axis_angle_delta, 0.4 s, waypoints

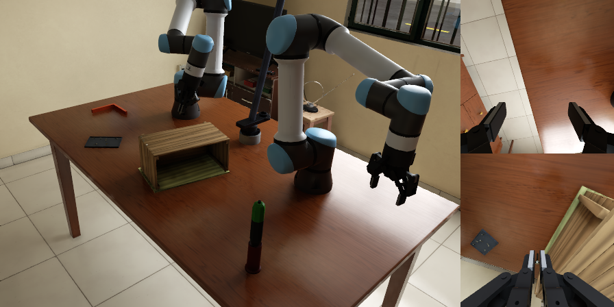R 316 -93 979, 23 -18 -96, -15 97 -21, 6. L 275 794 1021, -1 -1 -100, -21 -98 1, 84. Camera 1223 1163 1638, -60 -63 -49, -74 67 4

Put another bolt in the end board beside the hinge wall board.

right position: -6.7 7.3 0.0; rotation: 0.44 -0.65 -0.62 21.0; gripper: 0.7
left position: 0.0 0.0 0.0; rotation: 0.96 0.27 -0.02 0.4
